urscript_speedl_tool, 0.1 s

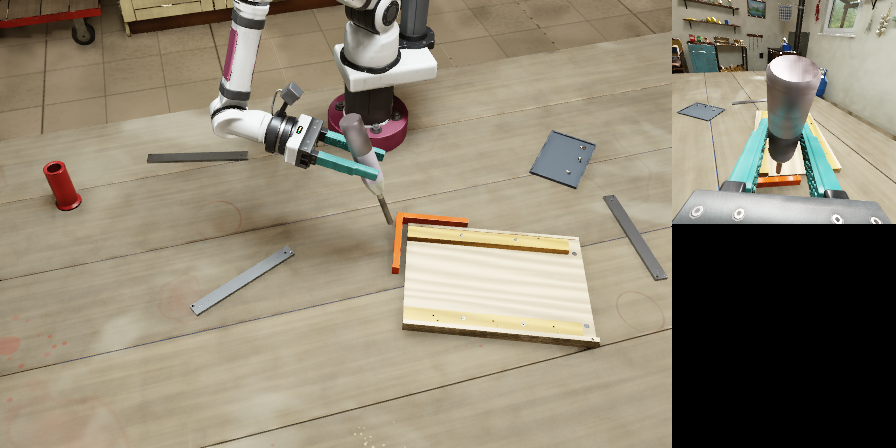R 59 708 773, 95 18 -25, -26 0 -97, 36. Camera 1668, 0 74 67, 100 0 0

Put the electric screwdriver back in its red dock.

speedl(in_tool([-0.013, 0.096, -0.213, -0.99, -0.19, 0.25]), a=5)
rq_move(255)
